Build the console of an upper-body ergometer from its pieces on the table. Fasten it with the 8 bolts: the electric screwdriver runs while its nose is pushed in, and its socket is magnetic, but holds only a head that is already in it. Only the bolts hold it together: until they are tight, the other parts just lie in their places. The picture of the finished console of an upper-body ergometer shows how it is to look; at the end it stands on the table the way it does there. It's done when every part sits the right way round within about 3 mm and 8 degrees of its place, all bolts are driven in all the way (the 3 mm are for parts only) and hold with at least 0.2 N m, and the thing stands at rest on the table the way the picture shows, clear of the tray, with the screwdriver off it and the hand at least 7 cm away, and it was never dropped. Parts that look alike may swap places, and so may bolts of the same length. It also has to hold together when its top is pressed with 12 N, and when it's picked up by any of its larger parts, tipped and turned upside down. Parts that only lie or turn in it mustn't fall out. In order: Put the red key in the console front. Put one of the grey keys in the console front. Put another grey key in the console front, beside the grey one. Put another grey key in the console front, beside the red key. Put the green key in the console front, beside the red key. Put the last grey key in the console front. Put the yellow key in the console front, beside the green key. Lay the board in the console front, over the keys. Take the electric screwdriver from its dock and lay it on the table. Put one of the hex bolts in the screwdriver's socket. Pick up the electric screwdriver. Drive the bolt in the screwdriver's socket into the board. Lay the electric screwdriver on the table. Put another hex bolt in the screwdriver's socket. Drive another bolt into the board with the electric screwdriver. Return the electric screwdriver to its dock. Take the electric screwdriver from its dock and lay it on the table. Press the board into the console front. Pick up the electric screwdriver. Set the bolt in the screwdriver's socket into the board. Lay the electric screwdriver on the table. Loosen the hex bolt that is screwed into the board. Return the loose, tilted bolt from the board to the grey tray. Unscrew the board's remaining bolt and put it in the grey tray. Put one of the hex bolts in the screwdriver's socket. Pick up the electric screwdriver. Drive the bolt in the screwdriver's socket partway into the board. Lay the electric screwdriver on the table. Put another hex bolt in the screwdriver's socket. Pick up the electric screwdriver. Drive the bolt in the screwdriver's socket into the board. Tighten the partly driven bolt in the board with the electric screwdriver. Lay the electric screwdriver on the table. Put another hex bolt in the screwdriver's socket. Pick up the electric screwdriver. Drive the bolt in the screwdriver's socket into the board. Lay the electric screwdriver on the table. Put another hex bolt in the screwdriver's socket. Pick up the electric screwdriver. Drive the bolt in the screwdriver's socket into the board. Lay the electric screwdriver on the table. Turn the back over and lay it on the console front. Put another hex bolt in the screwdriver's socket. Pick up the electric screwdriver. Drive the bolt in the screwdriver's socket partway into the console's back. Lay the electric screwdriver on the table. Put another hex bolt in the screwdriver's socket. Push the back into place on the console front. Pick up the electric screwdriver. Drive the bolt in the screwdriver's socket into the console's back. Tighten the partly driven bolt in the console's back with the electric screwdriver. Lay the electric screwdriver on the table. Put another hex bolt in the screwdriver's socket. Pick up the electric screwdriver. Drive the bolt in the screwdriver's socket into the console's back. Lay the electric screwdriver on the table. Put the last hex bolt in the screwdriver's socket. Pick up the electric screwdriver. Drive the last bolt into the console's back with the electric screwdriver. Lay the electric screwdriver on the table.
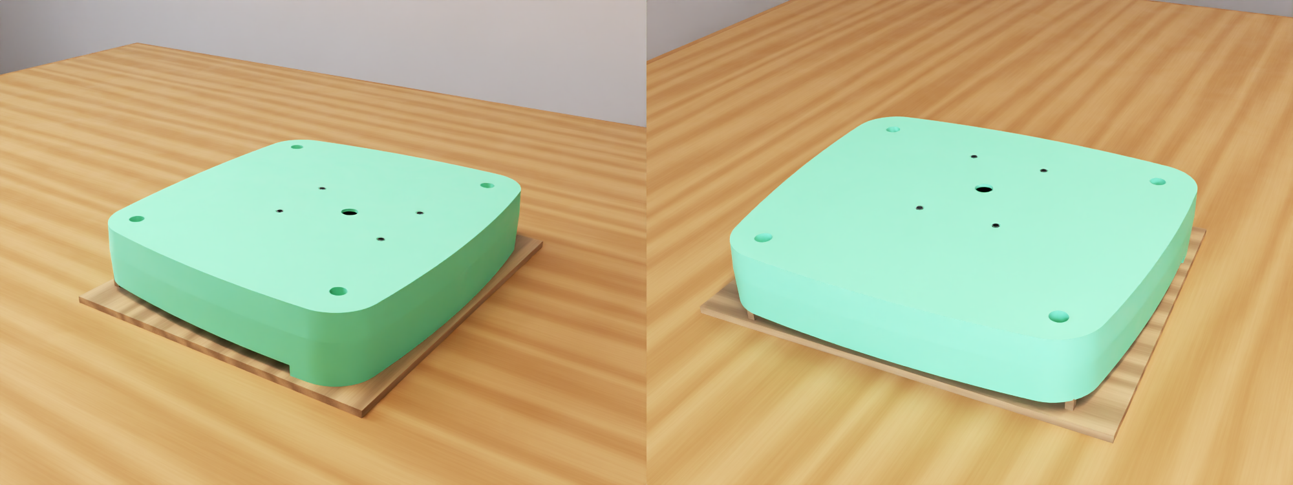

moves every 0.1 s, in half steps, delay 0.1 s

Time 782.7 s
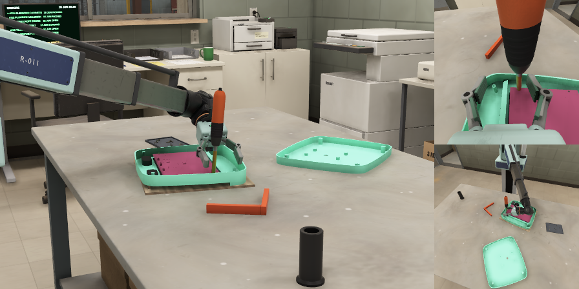C513 R503602630525544414404498471077e471569663

hold
hold
hold
hold
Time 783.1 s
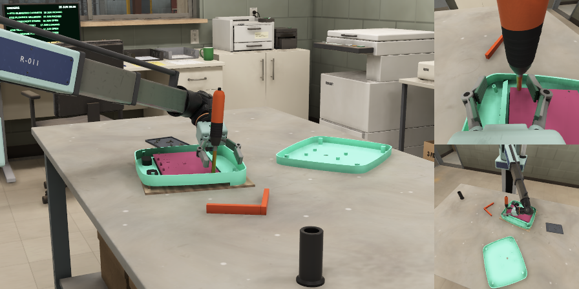C513 R503602630525544414404498471077e471569663

hold
hold
hold
hold
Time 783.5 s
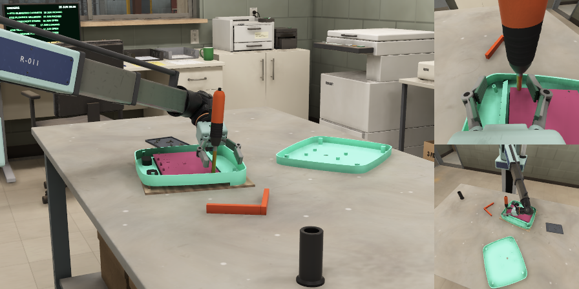C513 R503602630525544414404498471077e471569663

hold
hold
hold
hold
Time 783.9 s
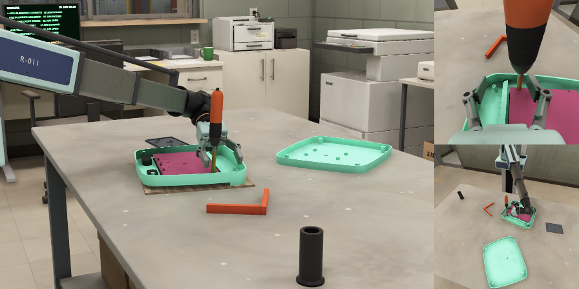C513 R503602630525544414404498471077e471569663

hold
hold
hold
hold
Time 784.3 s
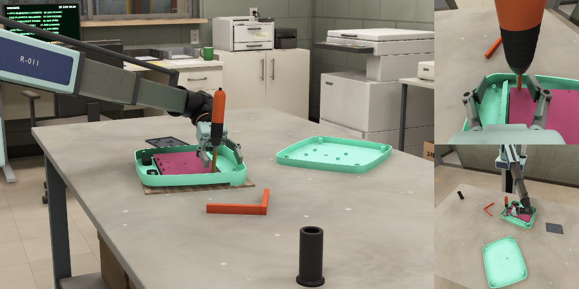C513 R503602630525544414404498471077e471569663

hold
hold
hold
hold
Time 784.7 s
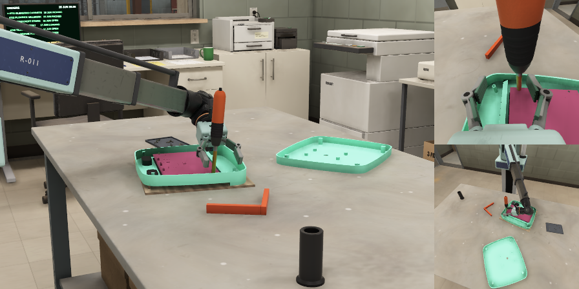C513 R503602630525544414404498471077e471569663

hold
hold
hold
hold
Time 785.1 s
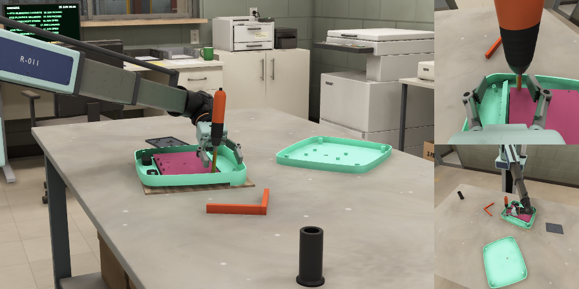C513 R503602630525544414404498471077e471569663

hold
hold
hold
hold
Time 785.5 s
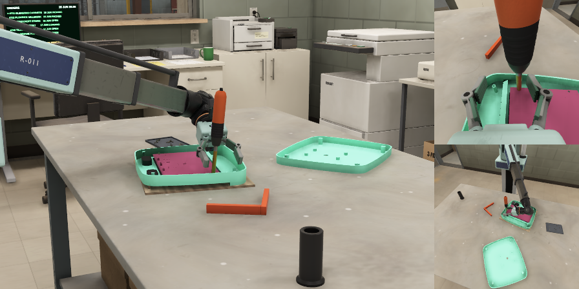C513 R503602630525544414404498471077e471569663

hold
R500506500500502500500
R500514500500504500500
R500518500
